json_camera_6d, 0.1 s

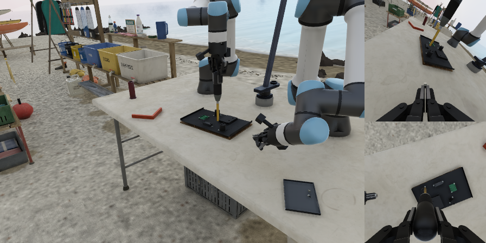R 153 -193 1159, 6 91 41, -39 -36 85, 36. L 294 61 1030, -32 12 94, 67 -67 31, 2. Camera 590, -6 -91 -41
{"right": {"position": [0.153, -0.193, 1.159], "rotation": [-0.921, 0.208, -0.330, -0.386, -0.363, 0.848], "gripper": 0.036}, "left": {"position": [0.294, 0.061, 1.030], "rotation": [-0.667, -0.733, -0.131, 0.674, -0.669, 0.313], "gripper": 0.002}}

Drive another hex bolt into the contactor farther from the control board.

{"right": {"position": [0.153, -0.194, 1.159], "rotation": [-0.921, 0.208, -0.330, -0.386, -0.364, 0.848], "gripper": 0.021}, "left": {"position": [0.278, 0.040, 1.071], "rotation": [-0.453, -0.856, -0.250, 0.816, -0.511, 0.270], "gripper": 0.000}}
